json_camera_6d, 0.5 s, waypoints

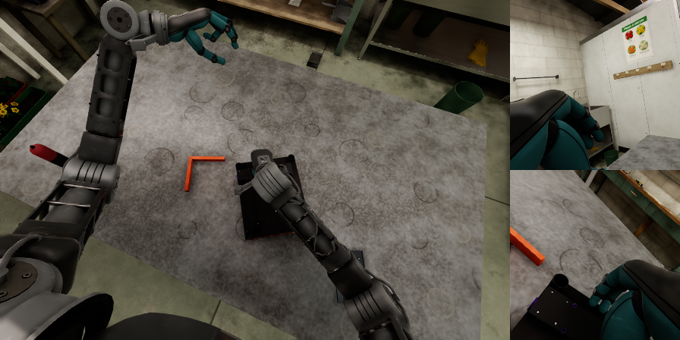R 11 1 722, 1 34 94, -13 -93 34, 54, tips 15 11 124, 24 80 125, 6 80 125, -10 42 61. L -70 -293 527, 70 39 60, -66 66 34, 32, tips 15 -23 124, 24 -70 125, 7 -71 125, -10 -40 66. Base. Camera 739, 0 -36 -93
{"right": {"position": [0.011, 0.001, 0.722], "rotation": [-0.991, 0.129, -0.038, -0.134, -0.931, 0.340], "gripper": 0.054, "thumb": [0.015, 0.011, 0.124], "index": [0.024, 0.080, 0.125], "middle": [0.006, 0.080, 0.125], "ring": [-0.010, 0.042, 0.061]}, "left": {"position": [-0.070, -0.293, 0.527], "rotation": [0.266, 0.638, -0.722, -0.664, 0.665, 0.343], "gripper": 0.032, "thumb": [0.015, -0.023, 0.124], "index": [0.024, -0.070, 0.125], "middle": [0.007, -0.071, 0.125], "ring": [-0.010, -0.040, 0.066]}, "base": [0.000, 0.000, 0.000]}

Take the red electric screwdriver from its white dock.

{"right": {"position": [0.010, -0.007, 0.703], "rotation": [-0.991, 0.129, -0.038, -0.134, -0.931, 0.340], "gripper": 0.053, "thumb": [0.015, 0.012, 0.124], "index": [0.024, 0.081, 0.125], "middle": [0.006, 0.081, 0.125], "ring": [-0.010, 0.040, 0.066]}, "left": {"position": [-0.070, -0.292, 0.528], "rotation": [0.266, 0.638, -0.722, -0.664, 0.665, 0.343], "gripper": 0.032, "thumb": [0.015, -0.023, 0.124], "index": [0.024, -0.070, 0.125], "middle": [0.007, -0.071, 0.125], "ring": [-0.010, -0.040, 0.065]}, "base": [0.000, 0.000, 0.000]}
